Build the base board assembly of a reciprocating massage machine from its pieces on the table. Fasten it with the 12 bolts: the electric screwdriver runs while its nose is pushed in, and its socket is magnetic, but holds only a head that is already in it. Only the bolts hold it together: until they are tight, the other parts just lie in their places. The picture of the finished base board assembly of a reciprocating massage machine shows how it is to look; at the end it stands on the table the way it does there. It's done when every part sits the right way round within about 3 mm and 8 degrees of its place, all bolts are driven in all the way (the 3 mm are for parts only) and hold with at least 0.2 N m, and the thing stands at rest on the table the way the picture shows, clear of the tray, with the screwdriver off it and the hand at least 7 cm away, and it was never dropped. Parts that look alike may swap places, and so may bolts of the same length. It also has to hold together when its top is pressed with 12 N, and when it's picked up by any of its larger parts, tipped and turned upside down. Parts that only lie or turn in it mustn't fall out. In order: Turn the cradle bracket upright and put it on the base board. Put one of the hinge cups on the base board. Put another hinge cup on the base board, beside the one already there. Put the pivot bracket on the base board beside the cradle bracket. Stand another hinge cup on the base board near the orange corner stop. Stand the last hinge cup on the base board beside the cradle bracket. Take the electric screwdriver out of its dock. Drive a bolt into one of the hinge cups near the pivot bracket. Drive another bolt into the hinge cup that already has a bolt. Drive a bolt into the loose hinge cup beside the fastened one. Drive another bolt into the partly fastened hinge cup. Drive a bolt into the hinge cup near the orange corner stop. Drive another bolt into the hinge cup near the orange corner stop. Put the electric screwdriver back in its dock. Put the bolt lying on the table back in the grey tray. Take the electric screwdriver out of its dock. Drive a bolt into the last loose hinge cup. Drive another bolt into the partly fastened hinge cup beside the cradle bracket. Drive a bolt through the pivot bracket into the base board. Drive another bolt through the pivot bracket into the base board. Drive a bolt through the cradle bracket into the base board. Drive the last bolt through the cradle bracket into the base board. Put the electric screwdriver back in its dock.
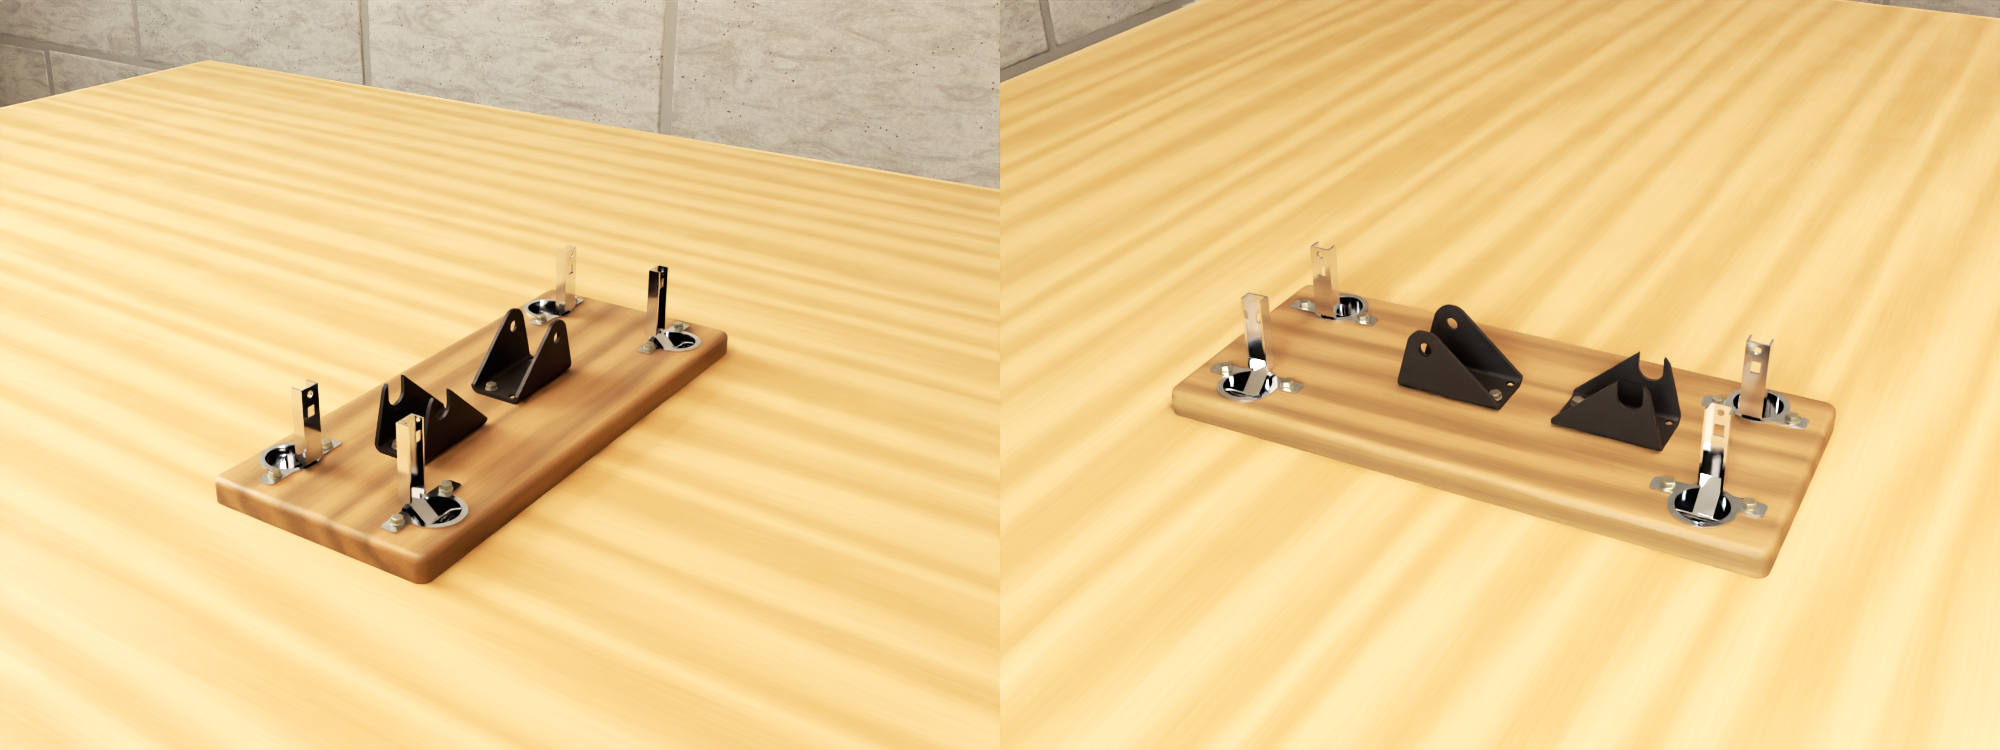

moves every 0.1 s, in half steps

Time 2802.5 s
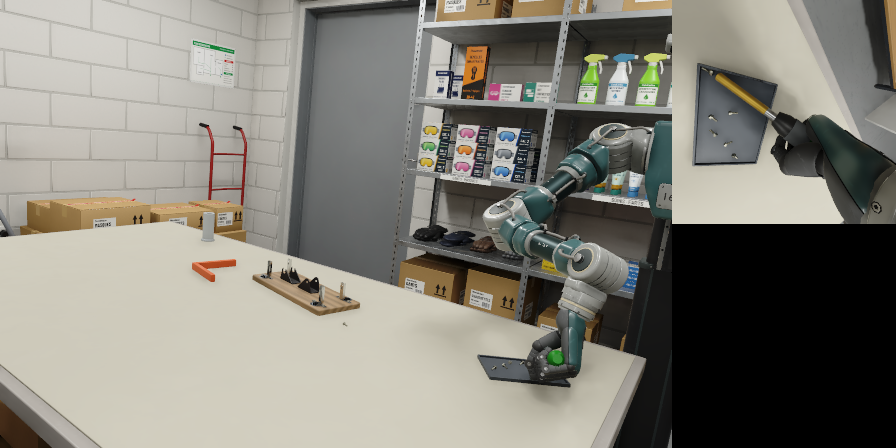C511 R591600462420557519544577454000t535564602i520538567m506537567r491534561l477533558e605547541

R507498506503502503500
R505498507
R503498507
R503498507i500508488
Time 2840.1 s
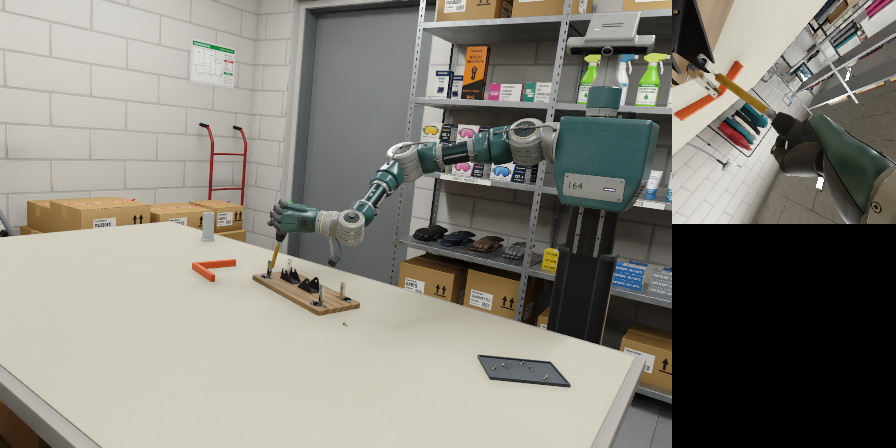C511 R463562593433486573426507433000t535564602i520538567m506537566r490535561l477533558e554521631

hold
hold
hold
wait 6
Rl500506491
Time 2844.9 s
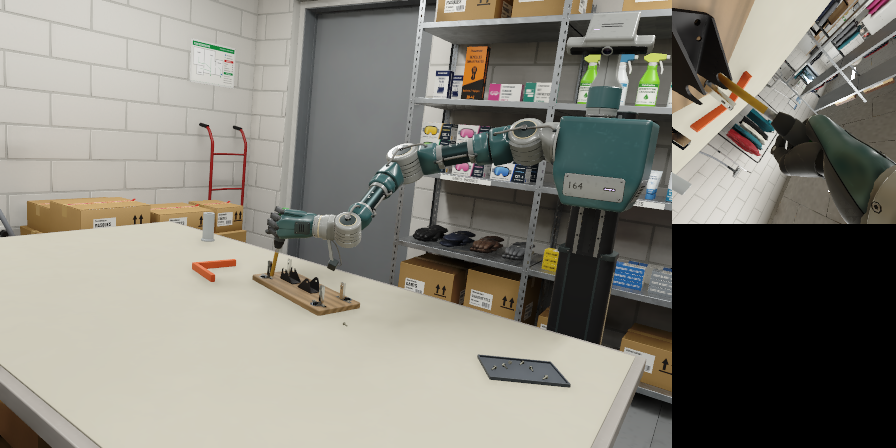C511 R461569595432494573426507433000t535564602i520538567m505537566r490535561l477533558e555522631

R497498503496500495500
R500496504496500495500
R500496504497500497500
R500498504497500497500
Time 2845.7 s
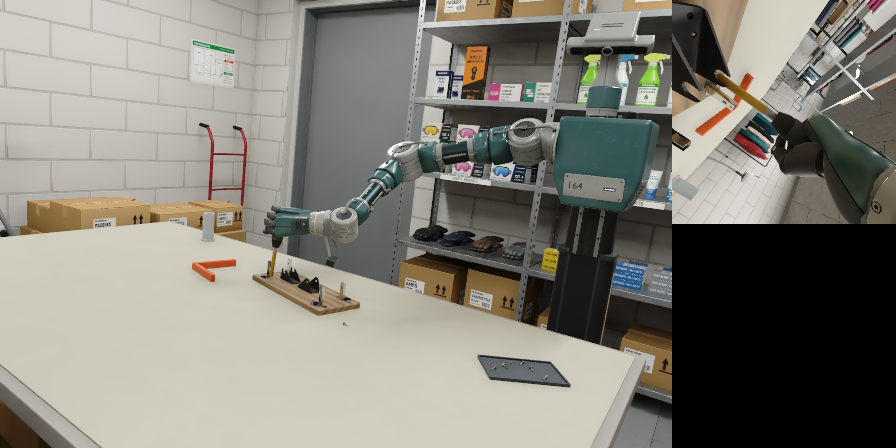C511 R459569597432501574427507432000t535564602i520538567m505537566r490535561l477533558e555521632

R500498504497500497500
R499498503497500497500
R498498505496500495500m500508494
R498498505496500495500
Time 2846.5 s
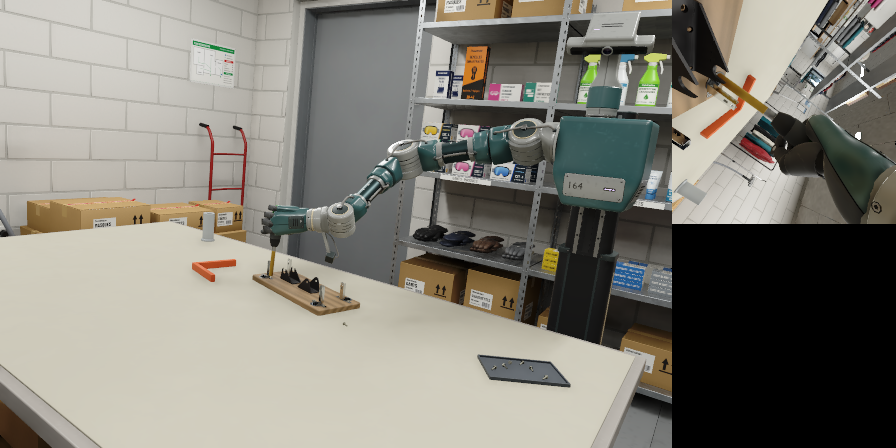C511 R457570598432508573427508432000t535564602i520538567m506538567r490535561l478533557e555519633

R500498504497500497500m500507493r499511495
R500496504497500497500
hold
hold
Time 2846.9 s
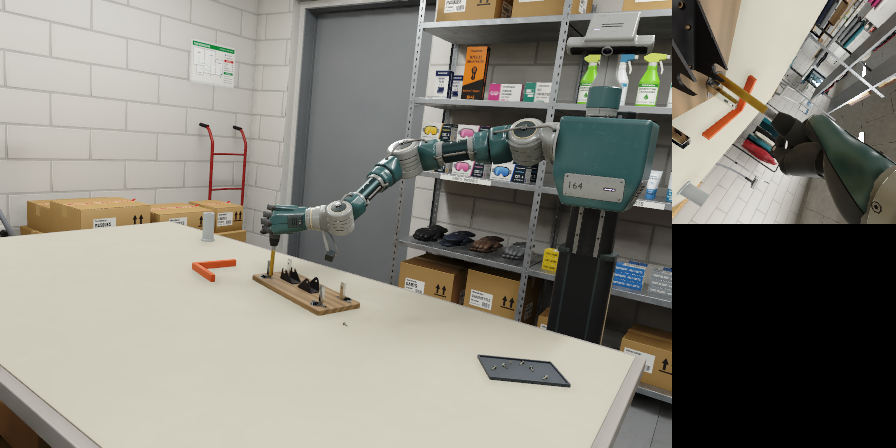C511 R457570599433510573427509432000t535564602i520538567m506537566r491534560l478533557e555519633

hold
Rr498511496
hold
hold
hold
hold
hold
hold
hold
hold
hold
hold
Rl500507492
hold
hold
hold
hold
Rl501507491
hold
Rm499508494
hold
hold
hold
hold
hold
hold
hold
hold
Rm500507493
Rl500506491
hold
Rr499511496
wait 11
Rr498511496
hold
hold
Rl501507491
Rm500508493
hold
hold
R504498498
hold
hold
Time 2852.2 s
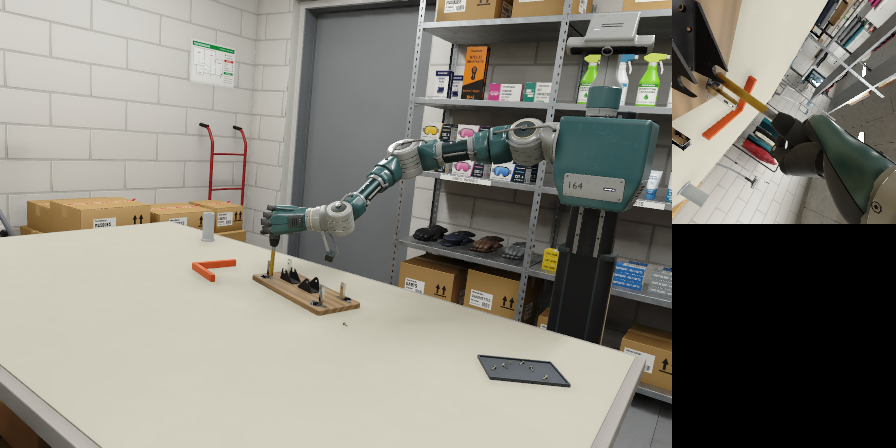C511 R457571599433510573427508432000t535564602i520538567m506537566r490535561l478533558e555519633

R503500501
R503502501
R504504498
R504504498500500500500i500508489
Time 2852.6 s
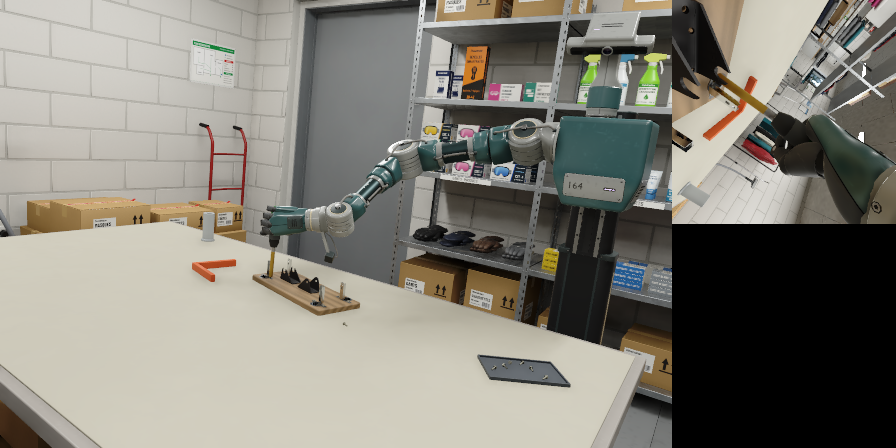C511 R457571599433510573427508432000t535564602i520538567m506537566r490535561l478533558e555519633

R504506498
R504508498502500499500l500506491
hold
R504506500
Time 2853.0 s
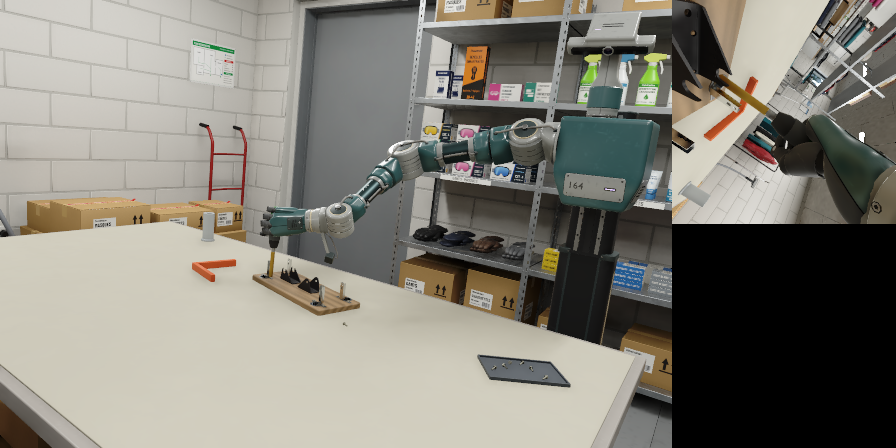C511 R457572599433510573427509432000t535564602i520538567m506537566r490535561l477533558e555520632

R504506500
hold
R504506498
Rr499511496
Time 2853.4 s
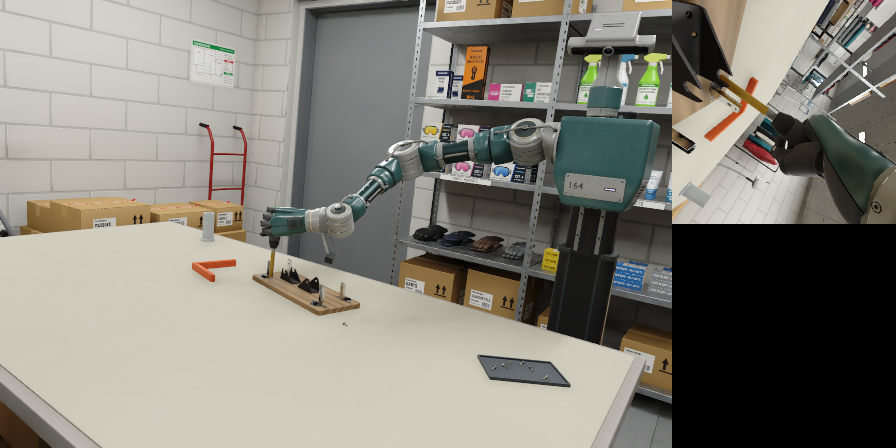C511 R457572599433510573427509432000t535564602i520538567m505537566r490535561l477533558e555520632

Ri501508489
R504506500
hold
hold
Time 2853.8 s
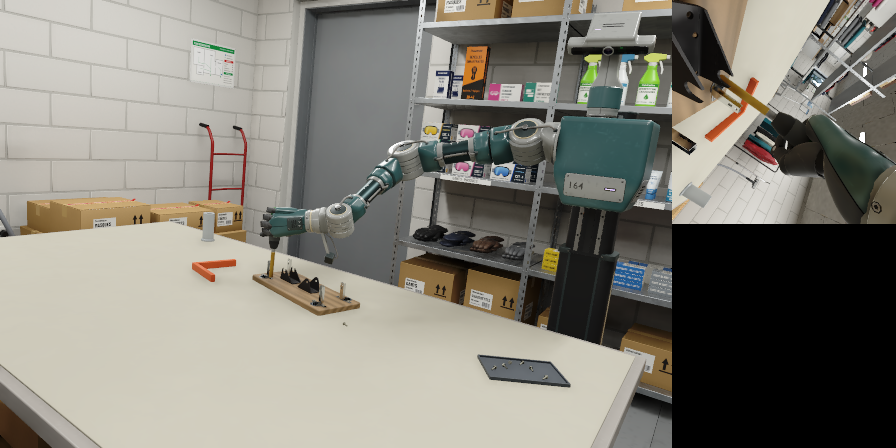C511 R457572599433510573427509432000t535564602i520538567m505537566r491535561l477533558e555520632

R504506500
Rl501507491
R504508498
hold
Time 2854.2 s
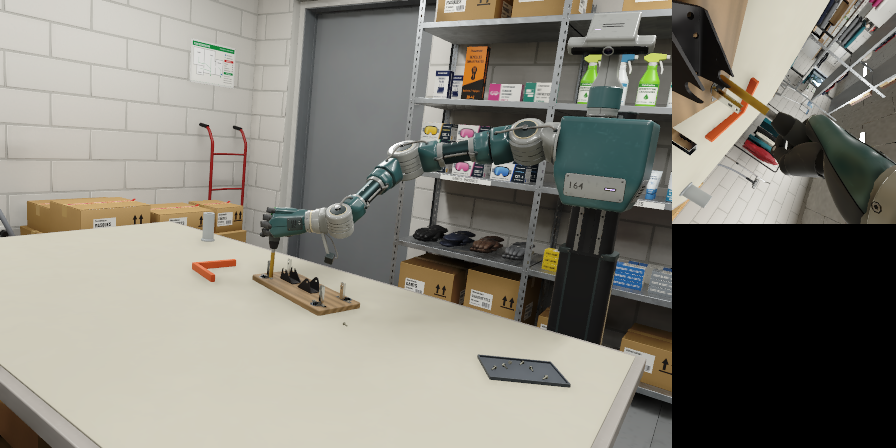C511 R457572599433511573427509432000t535564602i520538567m505537566r491535561l478533558e555520632

hold
hold
hold
hold
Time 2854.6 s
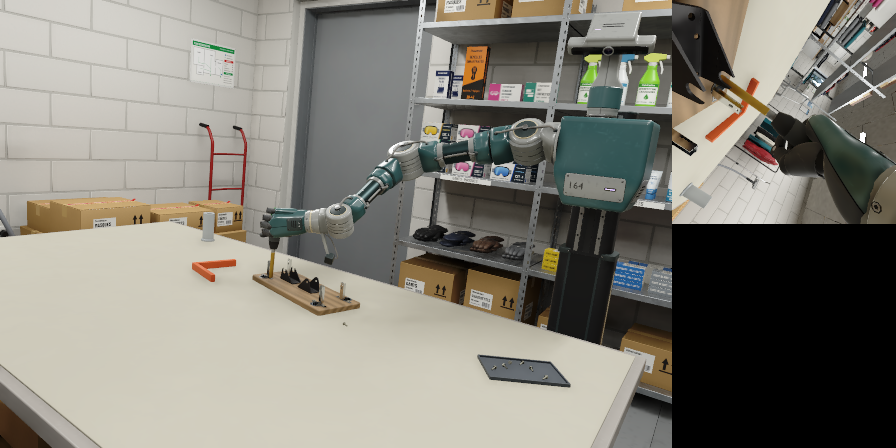C511 R457572599433511573427509432000t535564602i520538567m505537566r491535561l478533558e555520632

R506508499
hold
hold
hold
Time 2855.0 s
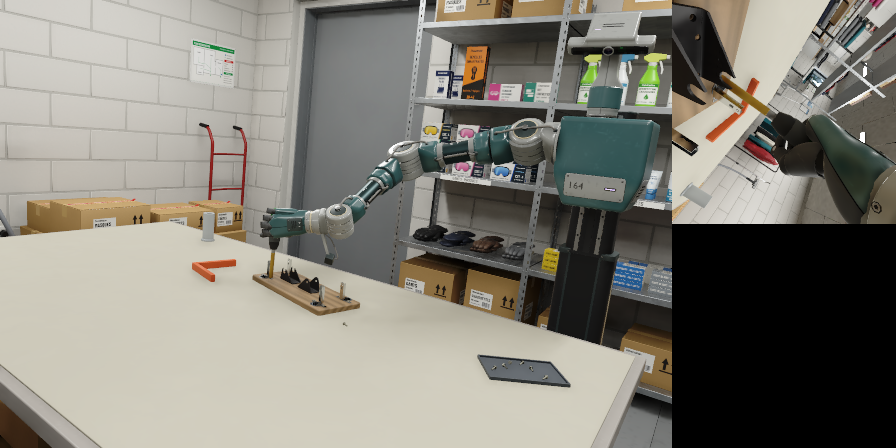C511 R457573599433511573427509432000t535564602i520538567m505537566r491535561l478533558e555520632

Rr499511495
hold
R504508498
hold
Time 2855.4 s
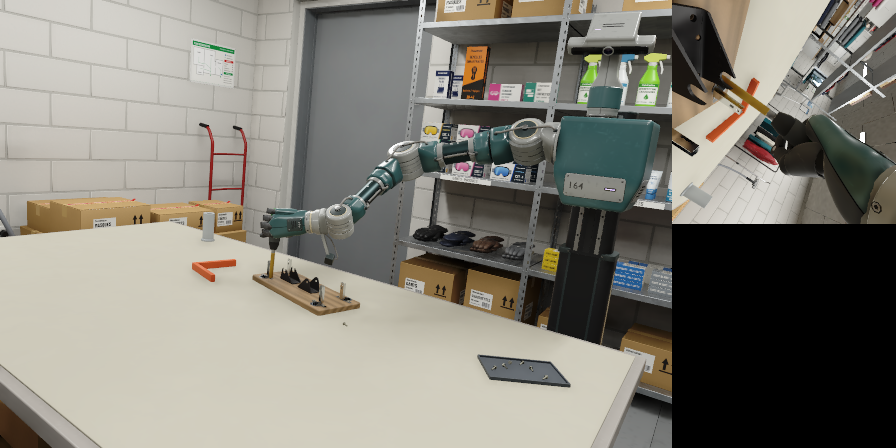C511 R457573599433511573427509432000t535564602i520538567m506537566r491535560l478533558e555521632

hold
Rr498511496
Rl500506491
hold
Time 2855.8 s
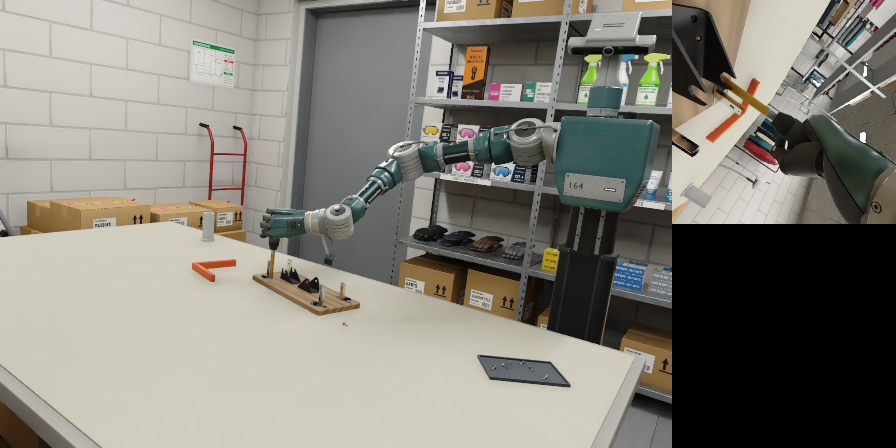C511 R457573599433511573427509432000t535564602i520538567m505537566r490535561l478533558e555521632

hold
hold
hold
hold
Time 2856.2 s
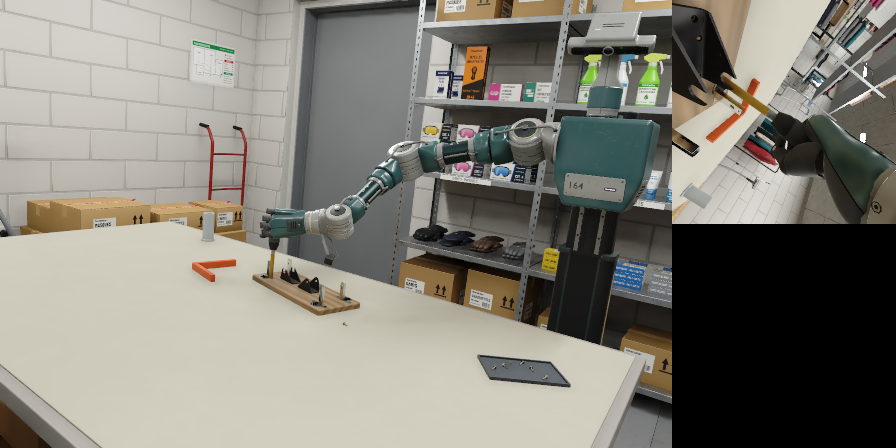C511 R457573599433511573427509432000t535564602i520539567m505538567r490535561l477533558e555521632

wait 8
Rl501507491
hold
hold
hold
hold
Rr499511495
hold
hold
Ri501508488
hold
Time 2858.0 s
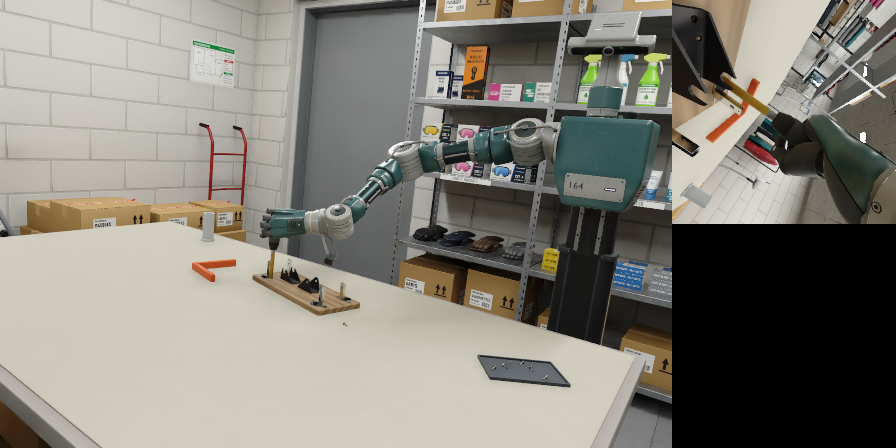C511 R457573599433511573427509432000t535564602i520538567m505538567r491535560l478533558e555521632

hold
hold
hold
hold
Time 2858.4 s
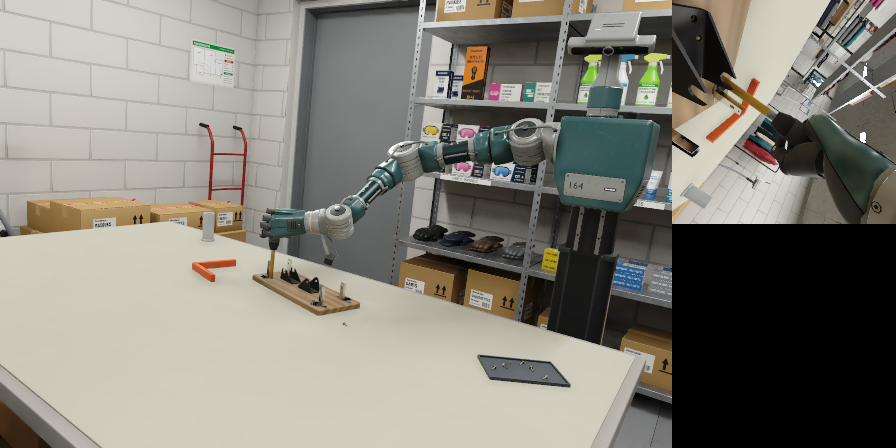C511 R457573599433511573427509432000t535564602i520538567m505537566r491535560l478533558e555521632

hold
hold
hold
hold
hold
hold
hold
hold
hold
Rl500506491
hold
Rr498511496
hold
hold
Ri500508489
hold
hold
hold
Ri501508489
hold
Rl501507491
hold
hold
hold
hold
hold
hold
hold
hold
Rr499511496
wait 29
Rl500506491
hold
hold
hold
hold
hold
hold
hold
hold
hold
hold
Rl501507491
hold
Rm499507493
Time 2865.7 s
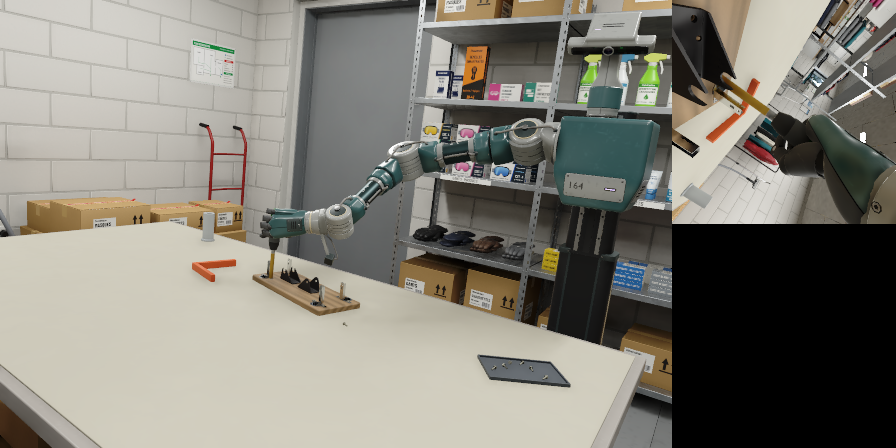C511 R457573599433511573427509432000t535564602i520538567m505537566r491535561l478533558e555521632

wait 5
Ri501508490
hold
Rr498511496
Rm500508493
hold
hold
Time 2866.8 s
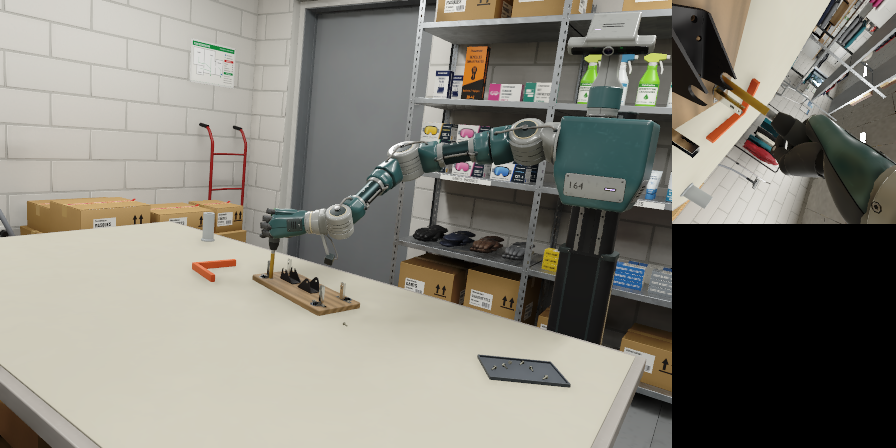C511 R457573599433511573427509432000t535564602i520538567m505537566r490535561l478533558e555521632

hold
Rl500507492
hold
hold
Ri500508489
hold
Rm500508494
hold
Rr499511495
Ri501508489l501506491
hold
hold
hold
Rm500507493
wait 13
Rr499511496
hold
hold
hold
hold
hold
hold
hold
hold
hold
hold
hold
Rr498511496
hold
hold
Rl500506491
hold
hold
hold
hold
hold
hold
hold
hold
Rl501507490
hold
hold
hold
R504506500503500503500
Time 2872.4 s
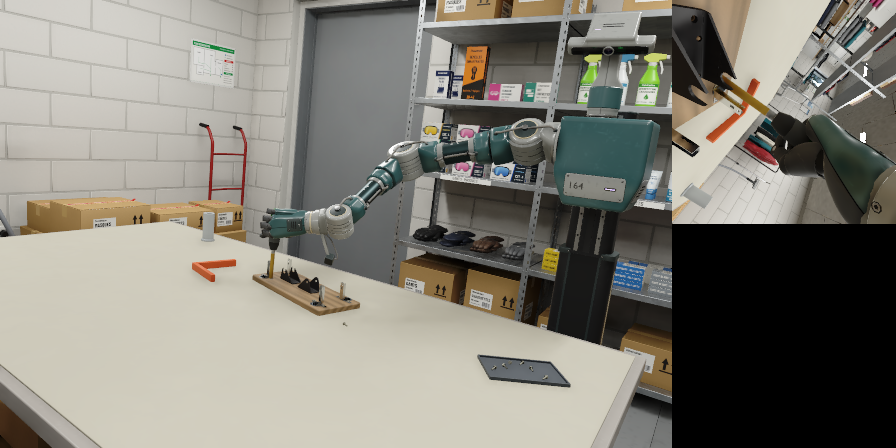C511 R457573599433511573427509432000t535564602i520538567m506537566r490535561l478533557e555521632

Rr499511495l501507491
R504504500
R504502500501500502500
R504500498503500501500
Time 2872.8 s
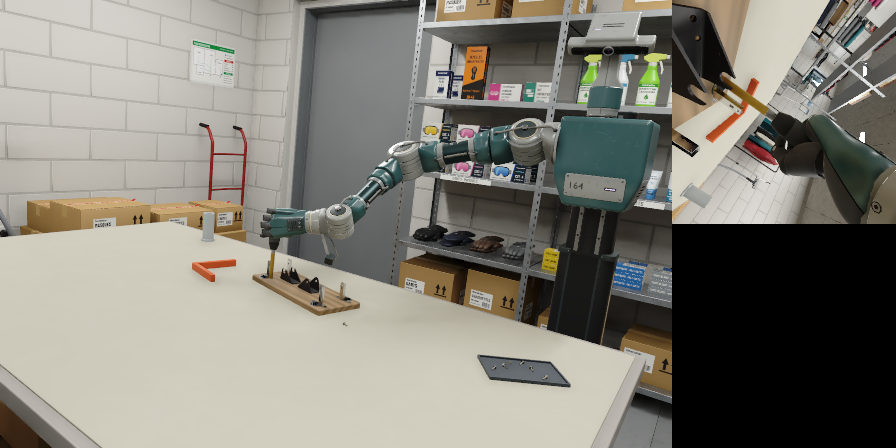C511 R457573599433511573427508432000t535564602i520538567m506537566r491535560l478533557e555520632

R507496495505500502500
R509492485511500506500
R515490474522500510500
R519490464530500513500
